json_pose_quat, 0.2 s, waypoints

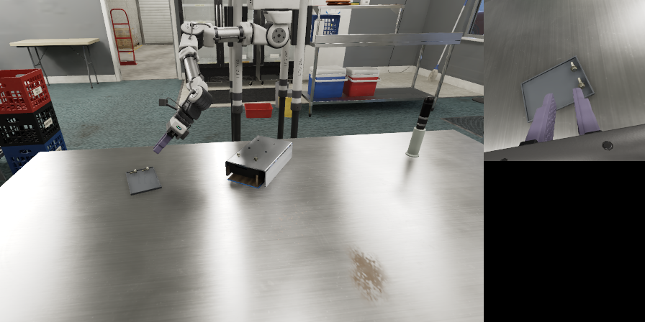R 671 -487 92, 23 -69 -68, -97 -15 -17, 24. Base. Camera 1594 -305 520, -88 10 -47, 12 99 -1
{"arm": {"position": [0.671, -0.487, 0.092], "rotation": [0.194, 0.674, -0.623, 0.347], "gripper": 0.024}, "base": [0.000, 0.000, 0.000]}

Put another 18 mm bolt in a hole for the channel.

{"arm": {"position": [0.660, -0.526, 0.038], "rotation": [0.278, 0.701, -0.545, 0.366]}}
